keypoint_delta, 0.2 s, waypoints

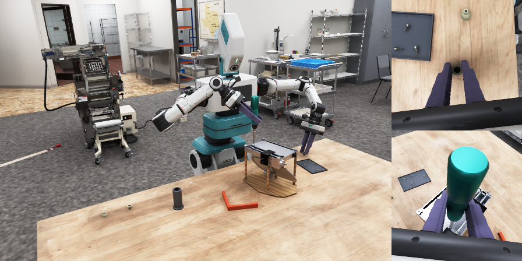R 269 447 1345, 73 63 -24, -31 0 -95, 30. L 590 743 1612, -32 93 -20, -53 0 85, 19. Base. Camera 768, -2 34 94, 100 5 0

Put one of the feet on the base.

R501504500489501472508501529 L501500501508499483488499515 B500500500
